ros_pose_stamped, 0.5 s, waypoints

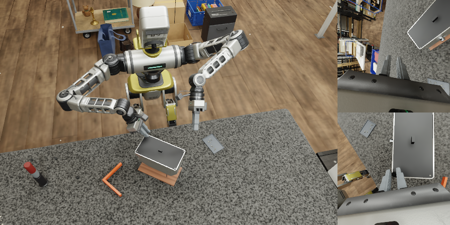R 421 -101 225, 20 46 -86, 91 -41 0, 15. L 526 106 367, 75 -18 -64, -65 2 -76, 16. Base. Camera 1125 -171 1316, -59 15 -79, 21 98 3
right_pose: {position: {x: 0.4208, y: -0.1005, z: 0.2252}, orientation: {x: -0.809, y: -0.526, z: -0.218, w: 0.144}}
right_gripper: {position: 0.0150}
left_pose: {position: {x: 0.5261, y: 0.1060, z: 0.3675}, orientation: {x: -0.605, y: 0.673, z: -0.351, w: 0.240}}
left_gripper: {position: 0.0163}
base: {forward: 0.0000, left: 0.0000, turn_left: 0.000}

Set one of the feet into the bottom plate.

right_pose: {position: {x: 0.4206, y: -0.1007, z: 0.2163}, orientation: {x: -0.809, y: -0.526, z: -0.219, w: 0.144}}
right_gripper: {position: 0.0101}
left_pose: {position: {x: 0.5259, y: 0.1059, z: 0.3677}, orientation: {x: -0.605, y: 0.673, z: -0.351, w: 0.240}}
